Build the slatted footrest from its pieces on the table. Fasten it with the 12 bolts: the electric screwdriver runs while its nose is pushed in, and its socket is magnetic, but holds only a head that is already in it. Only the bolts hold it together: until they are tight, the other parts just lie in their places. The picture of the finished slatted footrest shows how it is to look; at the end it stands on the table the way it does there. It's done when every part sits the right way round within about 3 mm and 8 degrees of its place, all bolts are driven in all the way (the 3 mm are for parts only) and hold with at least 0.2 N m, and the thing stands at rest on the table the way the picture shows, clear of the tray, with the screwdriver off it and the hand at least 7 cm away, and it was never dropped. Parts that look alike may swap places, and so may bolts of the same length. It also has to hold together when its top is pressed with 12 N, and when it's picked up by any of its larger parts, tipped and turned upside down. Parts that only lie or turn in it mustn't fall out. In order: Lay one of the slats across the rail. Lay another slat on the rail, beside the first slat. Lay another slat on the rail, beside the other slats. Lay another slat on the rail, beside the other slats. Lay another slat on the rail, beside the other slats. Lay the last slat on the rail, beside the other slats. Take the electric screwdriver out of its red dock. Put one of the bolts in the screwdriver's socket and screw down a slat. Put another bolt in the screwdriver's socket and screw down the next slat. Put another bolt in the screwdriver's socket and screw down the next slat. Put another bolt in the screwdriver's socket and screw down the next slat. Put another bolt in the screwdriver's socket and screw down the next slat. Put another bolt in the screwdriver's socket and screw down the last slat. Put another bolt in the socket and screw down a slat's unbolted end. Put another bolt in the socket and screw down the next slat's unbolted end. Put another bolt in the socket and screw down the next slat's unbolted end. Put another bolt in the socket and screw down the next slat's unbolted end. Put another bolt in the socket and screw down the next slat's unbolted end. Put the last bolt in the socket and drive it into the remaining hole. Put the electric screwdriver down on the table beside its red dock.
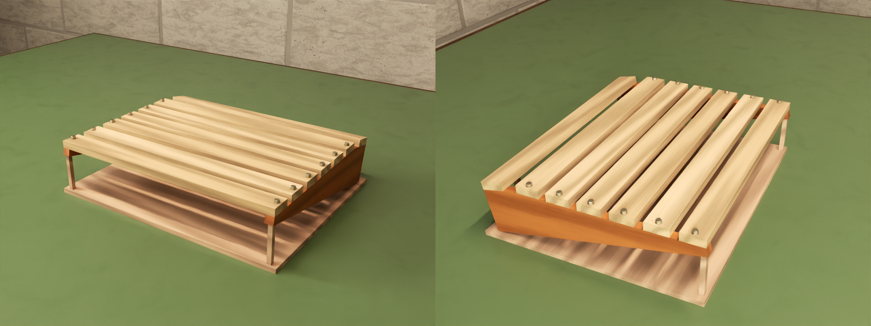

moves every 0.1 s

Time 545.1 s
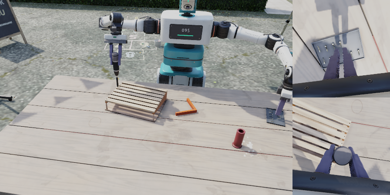C534 R456662570497594465401502513036e431626659 L692712519497600501452499412010e695633592

hold
hold
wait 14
R500502499
R499503497
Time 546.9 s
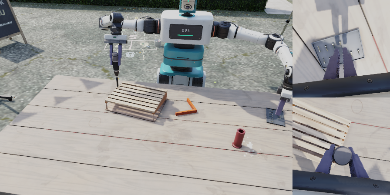C534 R456662570497594465401501513036e431626659 L692712519497600501452499412010e695633592

R500504498
R502504501
R502504503
R499504504
